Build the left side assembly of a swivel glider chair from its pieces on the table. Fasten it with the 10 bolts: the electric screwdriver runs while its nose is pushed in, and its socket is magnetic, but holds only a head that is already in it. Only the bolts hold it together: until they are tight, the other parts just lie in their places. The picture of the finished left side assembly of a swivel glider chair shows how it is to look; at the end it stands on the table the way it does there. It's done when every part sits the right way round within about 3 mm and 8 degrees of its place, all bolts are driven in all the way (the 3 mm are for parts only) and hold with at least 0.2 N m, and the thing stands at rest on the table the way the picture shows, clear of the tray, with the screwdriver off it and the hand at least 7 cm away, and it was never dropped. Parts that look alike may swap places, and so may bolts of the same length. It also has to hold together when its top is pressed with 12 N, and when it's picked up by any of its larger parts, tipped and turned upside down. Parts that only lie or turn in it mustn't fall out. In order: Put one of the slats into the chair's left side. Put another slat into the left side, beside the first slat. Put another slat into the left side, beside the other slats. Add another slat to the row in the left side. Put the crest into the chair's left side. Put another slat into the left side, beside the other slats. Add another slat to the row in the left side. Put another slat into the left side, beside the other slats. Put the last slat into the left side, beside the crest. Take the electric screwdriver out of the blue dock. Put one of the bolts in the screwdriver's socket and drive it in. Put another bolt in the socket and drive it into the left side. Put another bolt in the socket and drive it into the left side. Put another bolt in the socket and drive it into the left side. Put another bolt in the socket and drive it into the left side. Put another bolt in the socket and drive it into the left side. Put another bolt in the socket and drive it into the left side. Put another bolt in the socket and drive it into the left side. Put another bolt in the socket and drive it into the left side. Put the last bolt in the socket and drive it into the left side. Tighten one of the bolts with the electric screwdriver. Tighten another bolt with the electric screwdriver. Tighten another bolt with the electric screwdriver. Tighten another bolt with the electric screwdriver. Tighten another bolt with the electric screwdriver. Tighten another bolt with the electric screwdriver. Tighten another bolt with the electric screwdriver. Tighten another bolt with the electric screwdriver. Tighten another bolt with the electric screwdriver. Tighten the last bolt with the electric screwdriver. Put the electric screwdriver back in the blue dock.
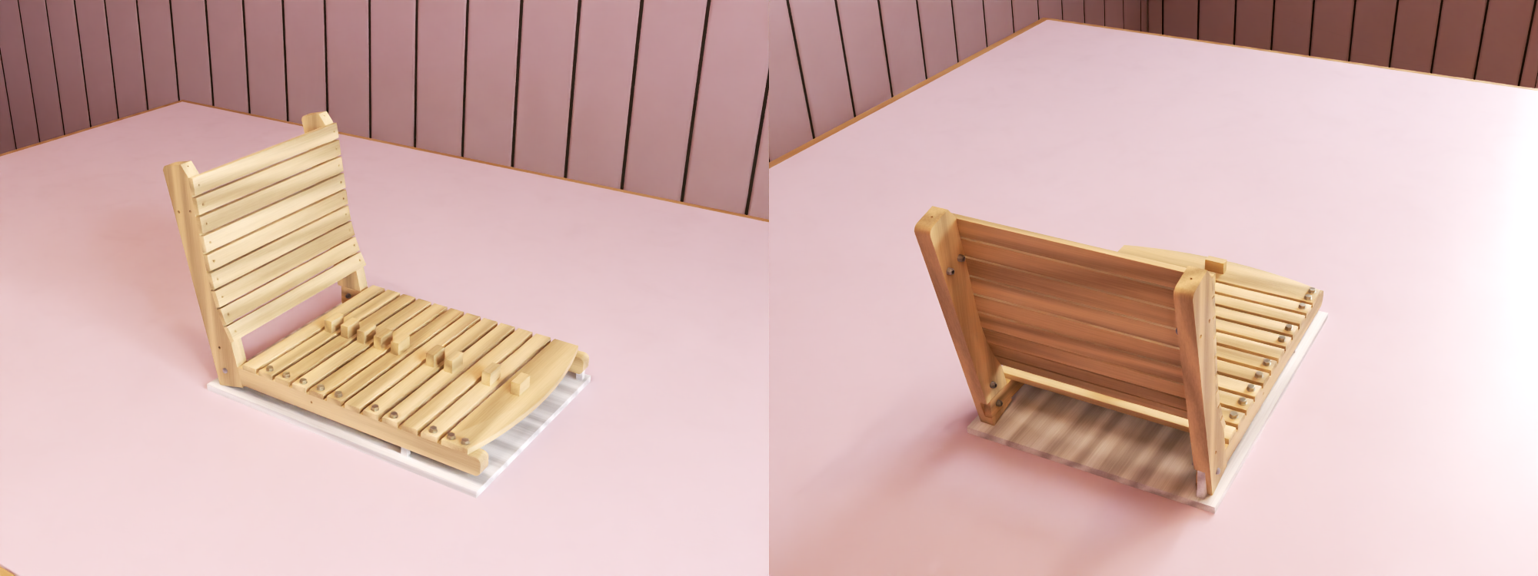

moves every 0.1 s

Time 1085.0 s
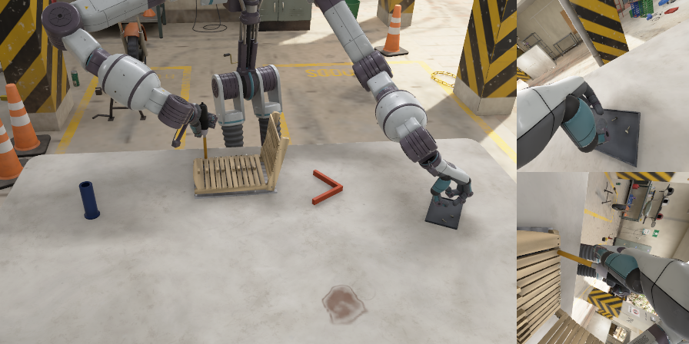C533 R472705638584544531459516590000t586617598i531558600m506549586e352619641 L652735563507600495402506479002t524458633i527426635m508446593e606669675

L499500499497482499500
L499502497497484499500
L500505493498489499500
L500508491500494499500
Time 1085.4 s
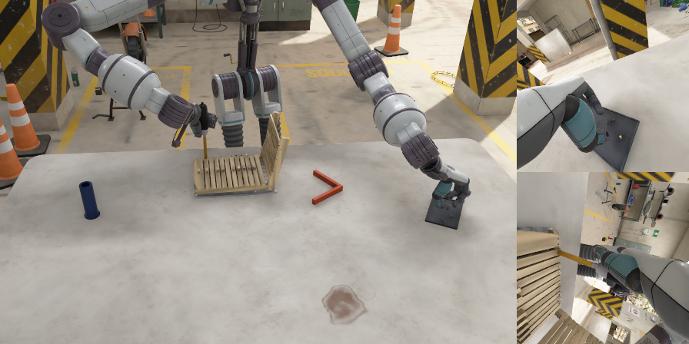C533 R472705638584544531459516590000t586617598i531558600m506549586e352619641 L652737561509599493409505459002t524458633i527426635m508446593e600666667

L501508492
L502508494500500500500
L502507496
L501506498
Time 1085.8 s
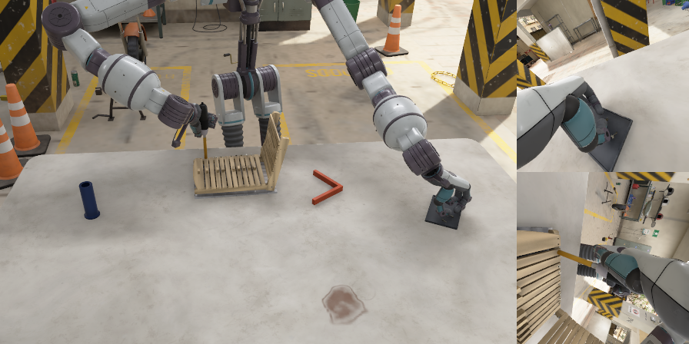C533 R472705638584544531459516590000t586617598i531558600m506549586e352619641 L653740558509599493409505458002t524458633i527426635m508446593e597662661

L500506499
L500506499
L500505499
L500504500
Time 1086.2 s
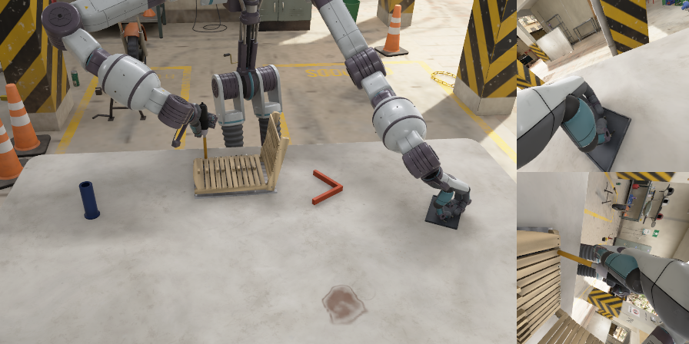C533 R472705638584544531459516590000t586617598i531558600m506549586e352619641 L653743558509599493409505459001t524457633i527426635m508446593e595661659

hold
hold
Lt500498500i500503500
Lt500496500i501505500
hold
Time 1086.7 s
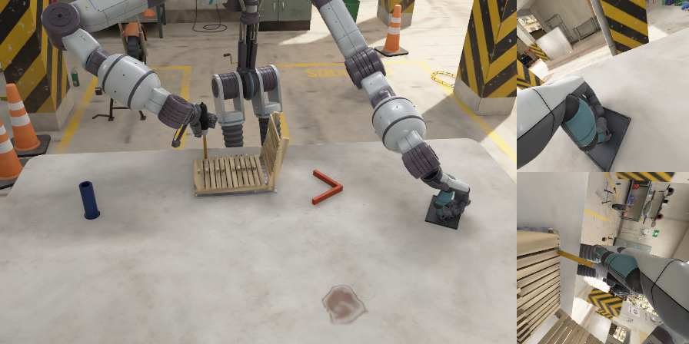C533 R472705638584544531459516590000t586617598i531558600m506549586e352619641 L653743558509599493409505459000t524456633i527428635m508446593e595661659

Lt500497501i501505500
Lt500498501i500505500
Lt500497501
Lt500497500
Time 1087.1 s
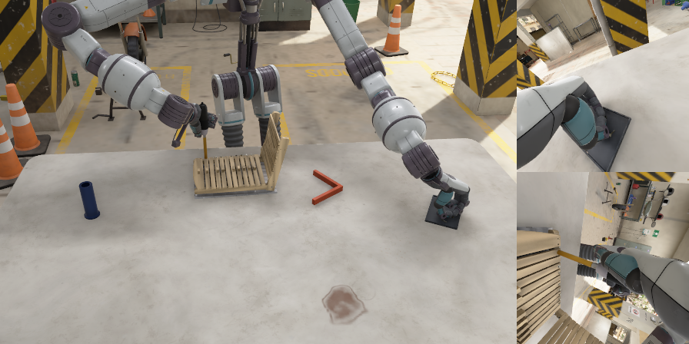C533 R472705638584544531459516590000t586617598i531558600m506549586e352619641 L653743558509599493409505459000t524452633i528434636m508446593e595661659

Lt500496500
Lt500500499i500502499
Lt500499499i501504498m500500497
Lm500501496
